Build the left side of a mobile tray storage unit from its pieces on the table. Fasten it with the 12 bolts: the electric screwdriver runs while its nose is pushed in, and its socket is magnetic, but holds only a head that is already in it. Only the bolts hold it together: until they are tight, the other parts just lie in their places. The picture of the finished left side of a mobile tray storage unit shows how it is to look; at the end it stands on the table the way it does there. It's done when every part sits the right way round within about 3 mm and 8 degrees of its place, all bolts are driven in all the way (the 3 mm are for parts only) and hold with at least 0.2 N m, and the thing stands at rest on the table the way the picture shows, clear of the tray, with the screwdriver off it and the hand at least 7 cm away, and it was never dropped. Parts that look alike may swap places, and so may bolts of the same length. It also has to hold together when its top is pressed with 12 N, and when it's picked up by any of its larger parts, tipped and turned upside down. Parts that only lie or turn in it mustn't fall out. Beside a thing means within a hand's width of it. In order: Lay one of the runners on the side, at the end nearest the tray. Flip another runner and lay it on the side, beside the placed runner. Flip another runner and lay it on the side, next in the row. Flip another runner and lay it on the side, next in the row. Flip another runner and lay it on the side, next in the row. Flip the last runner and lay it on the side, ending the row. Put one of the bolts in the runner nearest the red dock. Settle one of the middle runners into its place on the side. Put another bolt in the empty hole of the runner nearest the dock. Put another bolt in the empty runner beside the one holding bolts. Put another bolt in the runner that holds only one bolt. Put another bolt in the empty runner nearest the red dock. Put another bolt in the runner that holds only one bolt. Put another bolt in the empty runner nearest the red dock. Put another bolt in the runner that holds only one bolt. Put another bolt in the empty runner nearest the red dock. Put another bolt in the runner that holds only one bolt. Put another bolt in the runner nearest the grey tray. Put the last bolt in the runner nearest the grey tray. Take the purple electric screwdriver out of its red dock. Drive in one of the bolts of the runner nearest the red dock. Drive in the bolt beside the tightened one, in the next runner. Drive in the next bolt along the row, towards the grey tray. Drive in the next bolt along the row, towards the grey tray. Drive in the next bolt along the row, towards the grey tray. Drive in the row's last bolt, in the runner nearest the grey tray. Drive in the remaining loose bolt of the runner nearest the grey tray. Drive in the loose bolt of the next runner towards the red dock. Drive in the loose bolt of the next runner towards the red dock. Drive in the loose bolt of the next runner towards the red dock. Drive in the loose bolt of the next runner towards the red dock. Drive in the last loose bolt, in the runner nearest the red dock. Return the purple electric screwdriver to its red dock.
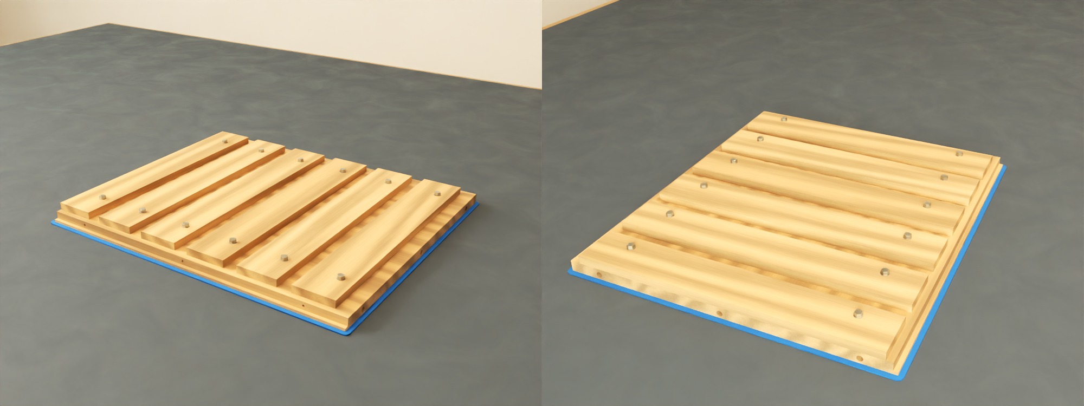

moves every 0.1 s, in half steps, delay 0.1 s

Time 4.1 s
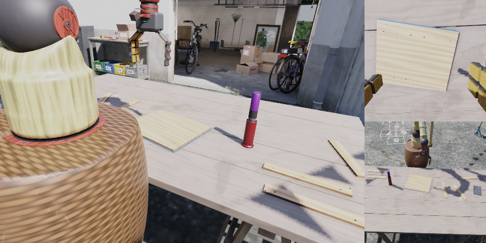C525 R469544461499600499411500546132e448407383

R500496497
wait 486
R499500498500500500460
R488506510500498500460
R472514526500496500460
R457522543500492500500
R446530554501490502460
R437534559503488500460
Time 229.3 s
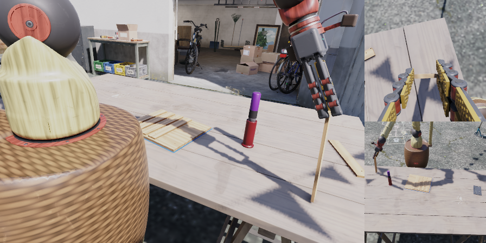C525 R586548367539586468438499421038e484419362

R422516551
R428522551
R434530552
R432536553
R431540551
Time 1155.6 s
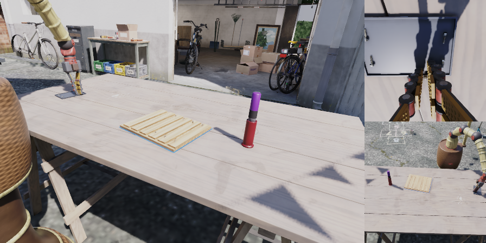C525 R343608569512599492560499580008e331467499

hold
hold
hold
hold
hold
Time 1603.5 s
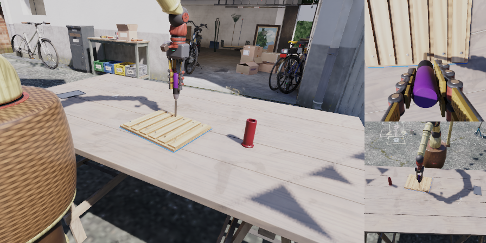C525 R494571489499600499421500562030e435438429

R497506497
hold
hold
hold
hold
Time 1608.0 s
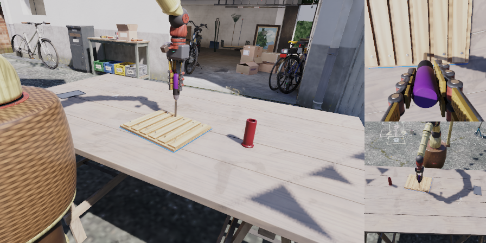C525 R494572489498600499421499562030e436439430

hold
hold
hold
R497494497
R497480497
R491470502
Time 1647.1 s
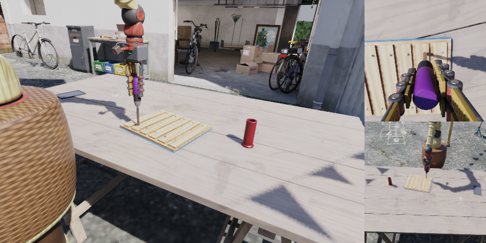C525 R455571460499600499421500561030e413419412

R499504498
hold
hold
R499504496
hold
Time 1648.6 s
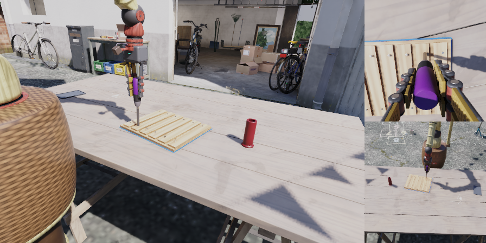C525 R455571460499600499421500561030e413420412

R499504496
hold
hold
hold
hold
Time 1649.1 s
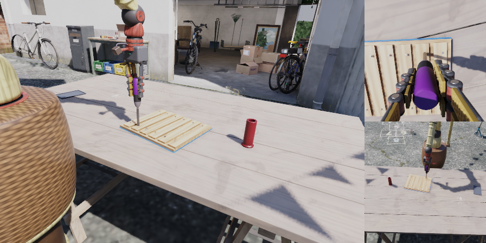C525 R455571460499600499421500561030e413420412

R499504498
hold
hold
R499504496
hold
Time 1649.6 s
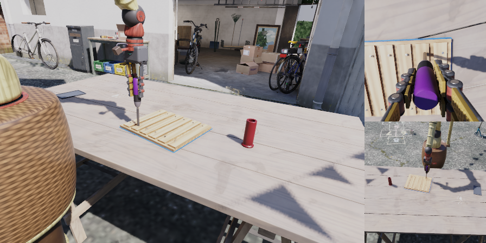C525 R455572460499600499421500561030e413420412

hold
hold
hold
hold
R497504497
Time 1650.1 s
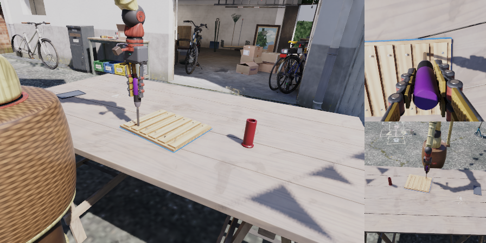C525 R455572460499600499421500561030e413420412

hold
hold
hold
R500504497
hold
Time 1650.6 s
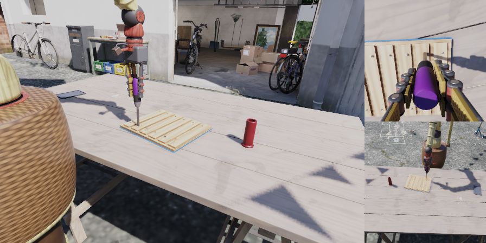C525 R455572460499600499421500561030e413420412

hold
hold
R497504497
hold
hold
hold
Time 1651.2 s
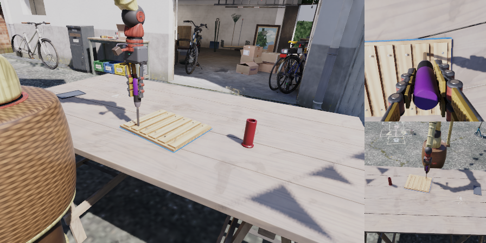C525 R455572460499600499421500561030e413420412

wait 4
R499500496
R497486497
R501470494
R510464487
R525464477
R541480464
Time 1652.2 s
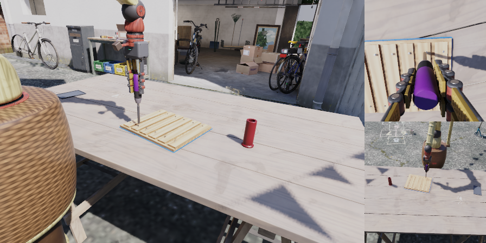C525 R456567459499600499421500561030e411418409

R551494461
R542504469
R523504481
R505502491
hold
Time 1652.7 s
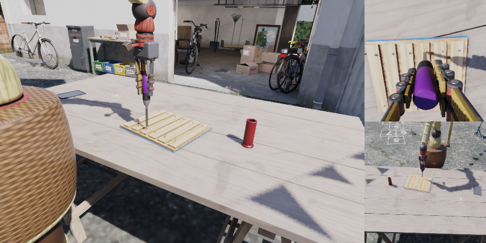C525 R466567452499600499421499561030e416418406

hold
hold
hold
R500496497
hold
hold
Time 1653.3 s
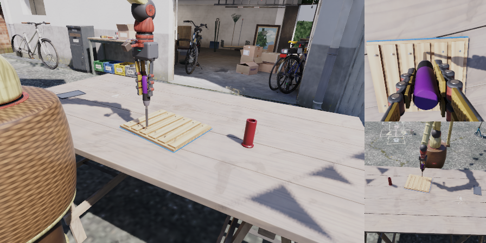C525 R465567452499600499421500561030e416418406

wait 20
R497498500
R496502501
R497508503
R498516501
R499518498
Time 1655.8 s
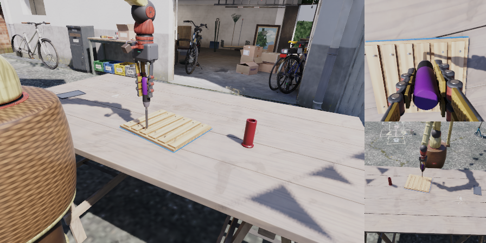C525 R465568452499600499421500561030e416418407

R497518497
R497512497
R497508497
R499506498
R502504499
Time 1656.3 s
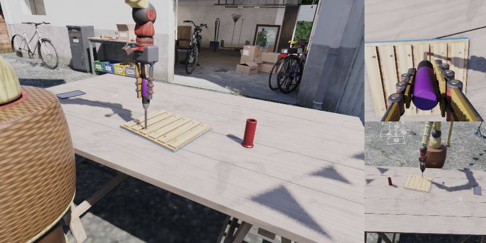C525 R465570452498600499421499561030e418420408

hold
hold
hold
hold
hold
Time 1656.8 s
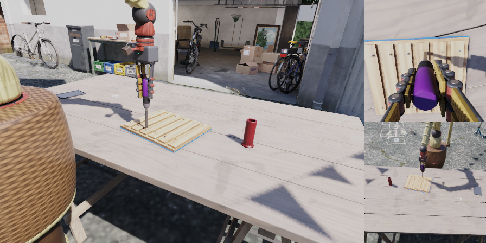C525 R466570452499600500421499561030e418420408

hold
hold
hold
hold
hold
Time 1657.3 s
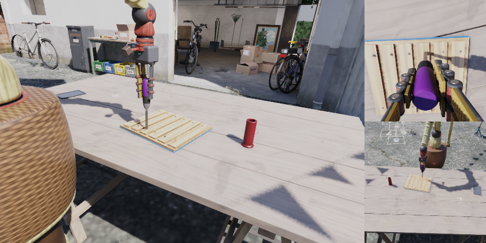C525 R466570452499600500421499561030e418420408

R496504495
hold
hold
R497504497
hold
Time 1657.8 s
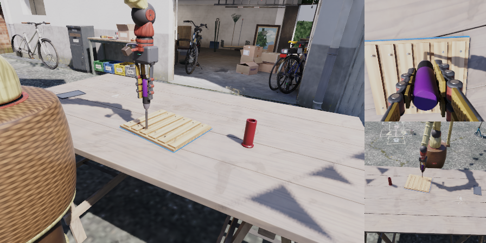C525 R465570452499600500421500561030e417420408

hold
hold
R497504497
hold
hold
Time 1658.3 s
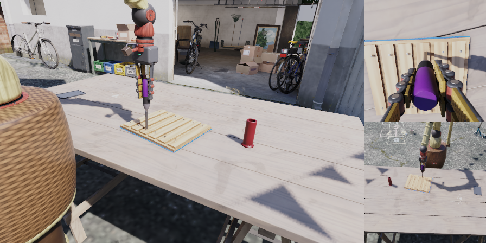C525 R465571452499600499421500561030e418420408

R496504495
hold
hold
R497504497
hold
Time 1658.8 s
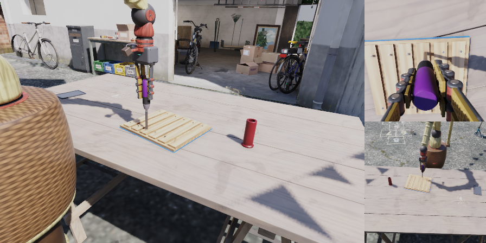C525 R465571452499600500421500561030e418420408

hold
hold
hold
R497504497
hold
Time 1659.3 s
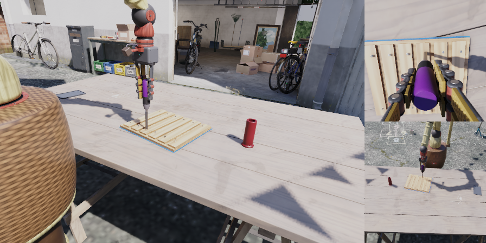C525 R465571452499600499421500561030e418420408

hold
R498504494
hold
R497504497
R497504497
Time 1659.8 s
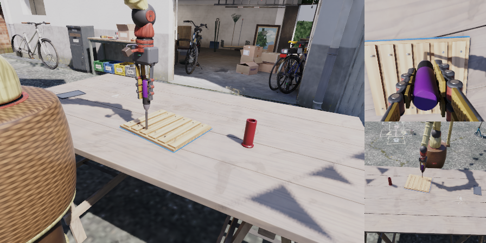C525 R465571452499600500421499561030e418420408

hold
hold
hold
R497506497
hold
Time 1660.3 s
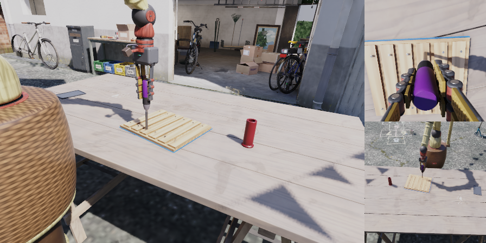C525 R465571452499600499421500561030e418420408

R497504497
hold
hold
hold
hold
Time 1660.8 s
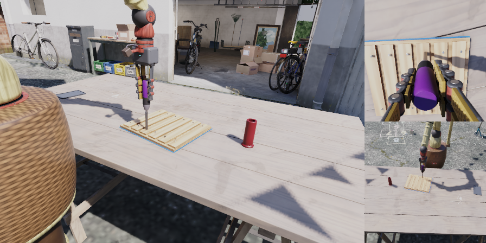C525 R465571452499600499421500561030e418420408

hold
R497506497
hold
hold
hold
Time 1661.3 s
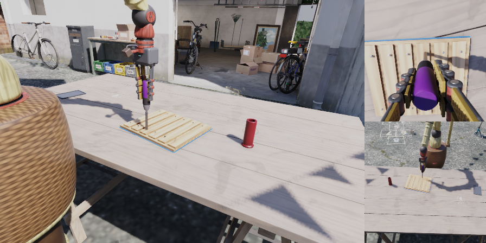C525 R465572452499600499421500561030e418420409

hold
hold
hold
hold
hold
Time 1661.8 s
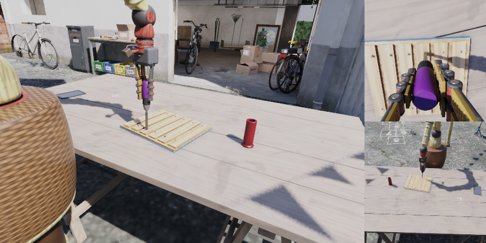C525 R465572452499600499421500561030e418420409

hold
hold
hold
hold
hold
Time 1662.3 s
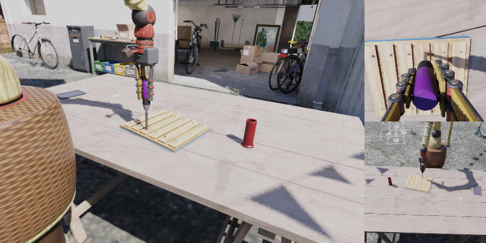C525 R465572452499600499421500561030e418420409

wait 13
R498492494
R499478493
R505470488
R514462483
R528474474
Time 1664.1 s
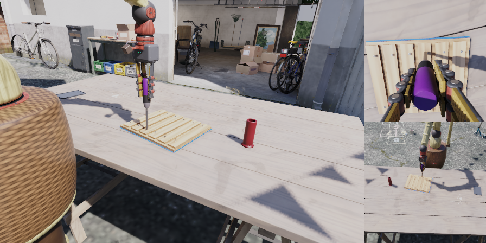C525 R466568451499600499421500561030e417419406

R541492464
R539502468
R526504478
R512502490
hold
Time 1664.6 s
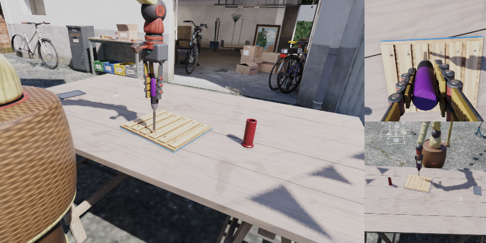C525 R475567444499600499421499561030e420419403

hold
hold
hold
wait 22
R500502500
R501508502
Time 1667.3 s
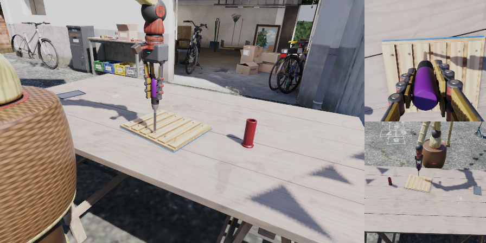C525 R475568444499600499421500561030e421419403

R498512501
R497514500
R496514498
R496512498
R496506498
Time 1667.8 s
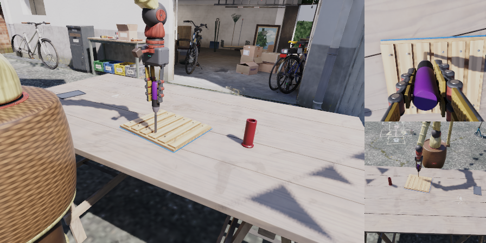C525 R476571445499600499421500561030e423421405

hold
hold
hold
hold
hold
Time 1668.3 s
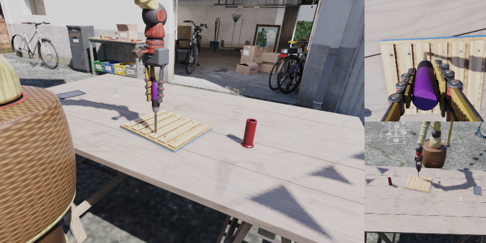C525 R476571445499600499421500561030e423421405

hold
hold
hold
hold
hold
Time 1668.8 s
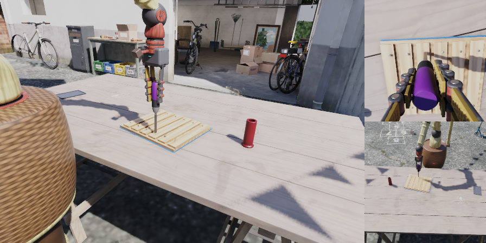C525 R476571445499600499421500561030e423421405

hold
hold
hold
hold
hold
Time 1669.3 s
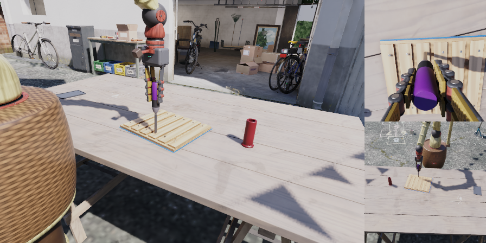C525 R476571445499600499421500561030e423421405

hold
hold
R497506497
hold
hold
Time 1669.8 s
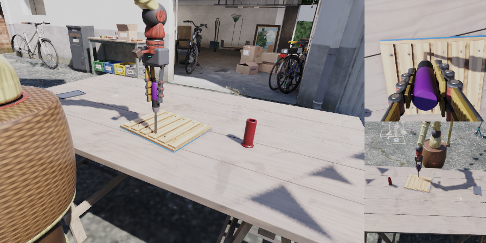C525 R476571445499600499421500561030e423421405

R496502498
R496504498
hold
hold
hold
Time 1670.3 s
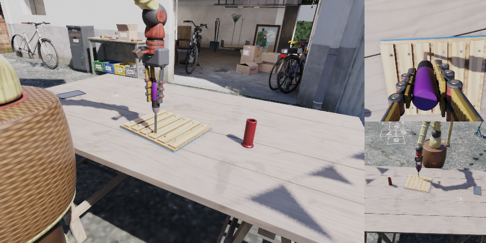C525 R476571445499600499421500561030e423421405

hold
hold
hold
R496506498
hold
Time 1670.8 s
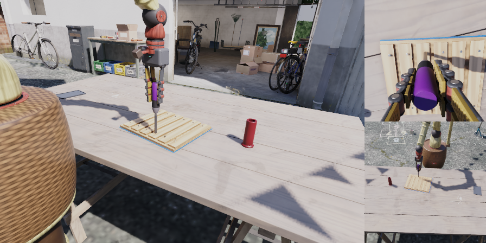C525 R476571445499600499421500561030e423421405

hold
hold
hold
hold
hold
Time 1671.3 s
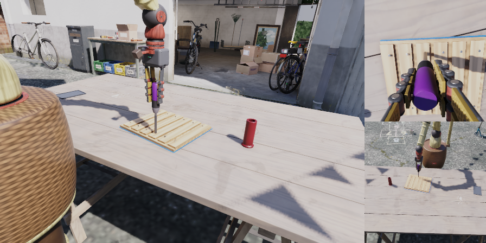C525 R476571445499600499421500561030e423421406

hold
hold
R497506497
hold
hold
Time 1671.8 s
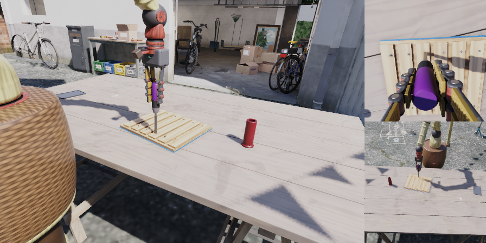C525 R476572445499600499421500561030e423421406

hold
hold
hold
hold
hold
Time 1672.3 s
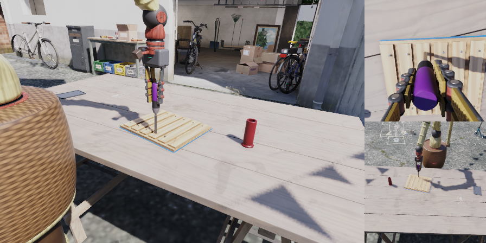C525 R476572445499600499421500561030e423421406

hold
R496506498
hold
R496504498
hold
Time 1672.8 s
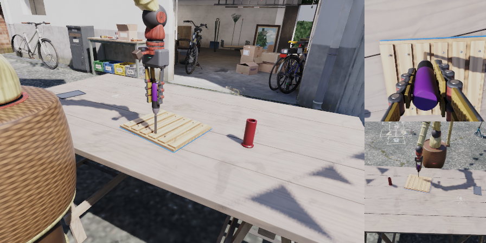C525 R476572445499600499421500561030e423421406

hold
R497506497
hold
hold
hold
hold
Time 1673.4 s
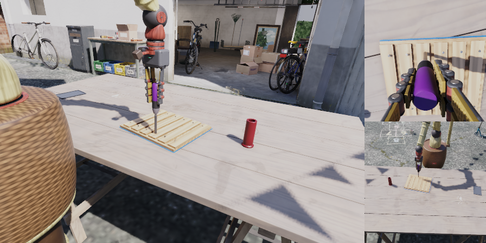C525 R476572445499600499421500561030e423421406

hold
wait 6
R496496498
R497478497
R501468492
R510462484
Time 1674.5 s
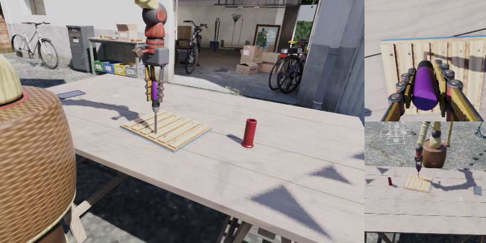C525 R476570444499600499421500561030e422421405

R524470475
R539486466
R542500466
R530508473
R516506485
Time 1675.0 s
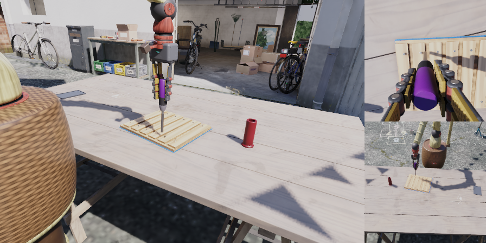C525 R483566438499600500421499561030e424419401

hold
hold
hold
hold
hold
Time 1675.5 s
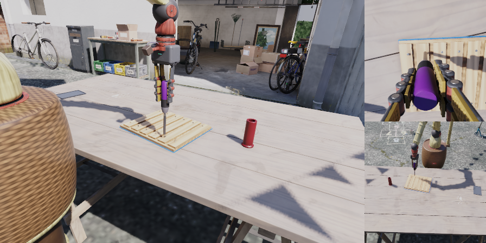C525 R485567436499600499421500561030e426420400

hold
R497496500
hold
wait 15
R500500500
R500506500
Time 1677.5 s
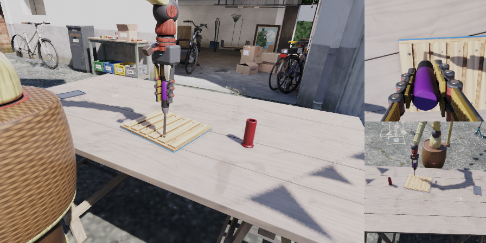C525 R485568436499600499421500561030e426420400

R500512500
R500514500
R499514498
R496512498
R496506498
